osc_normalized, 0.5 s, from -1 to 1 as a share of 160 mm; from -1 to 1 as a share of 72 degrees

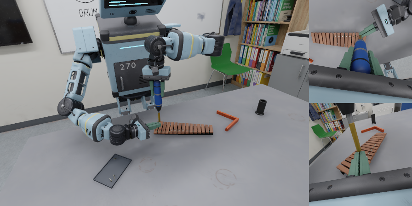R 424 10 88, -18 97 -15, 98 18 0, 2. L 425 19 262, -1 0 -100, -57 -82 1, 34. Base. Camera 1058 -186 585, -84 25 -49, 32 95 -7

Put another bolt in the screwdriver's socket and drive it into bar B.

[0.000, 0.000, 0.000, 0.000, 0.000, 0.000, 1.00, -0.003, -0.014, -0.045, 0.000, 0.000, 0.000, 0.64, 0.000, 0.000, 0.000]
